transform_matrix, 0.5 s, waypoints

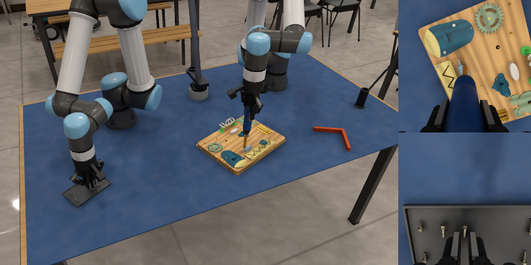R 436 -613 34, -7 -4 -100, 44 -90 0, 8. L 484 -1 209, -1 0 -100, -100 3 1, 32. Camera 1337 -579 925, -71 31 -63, 40 92 1
right matrix: 0.894 0.442 -0.066 0.436 0.441 -0.897 -0.035 -0.613 -0.075 0.003 -0.997 0.034; gripper: 0.008
left matrix: -0.034 -0.999 -0.005 0.484 -0.999 0.034 -0.002 -0.001 0.002 0.005 -1.000 0.209; gripper: 0.032

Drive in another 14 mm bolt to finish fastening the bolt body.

right matrix: 0.894 0.443 -0.065 0.437 0.441 -0.897 -0.036 -0.613 -0.074 0.004 -0.997 0.031; gripper: 0.009
left matrix: -0.034 -0.999 -0.003 0.483 -0.999 0.034 -0.003 0.000 0.003 0.003 -1.000 0.204; gripper: 0.000
